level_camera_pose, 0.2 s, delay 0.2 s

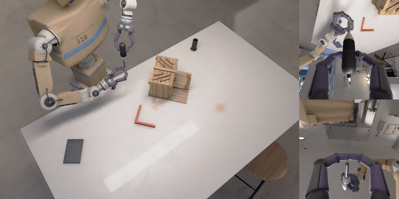R -140 1167 984, 79 -22 58, -59 2 81, 0, tips 0 -7 129, 0 6 130. L -142 990 981, -15 81 -57, 97 2 -23, 28, tips 0 22 145, 0 -23 146. Base. Camera 2135, 0 84 55, 100 0 0
R465792496579478558441502581000t500500500i500500500 L464748495485581443597502477028t500500500i500500500 B500500500

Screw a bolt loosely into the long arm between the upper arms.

Rt500503498i500496498 L465748496485581443597502478013t500473487i500541478
